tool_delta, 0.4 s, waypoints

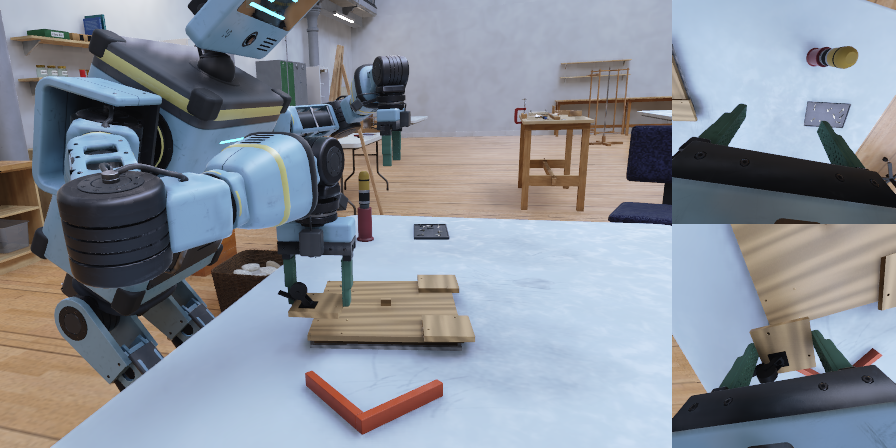R -38 295 726, -1 100 -1, 98 0 -18, 74. L 133 151 1253, 1 100 0, 31 0 95, 100. Base. Camera 385, -1 24 97, 100 4 0

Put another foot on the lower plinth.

R508502514500501493490 L500500500 B500499500
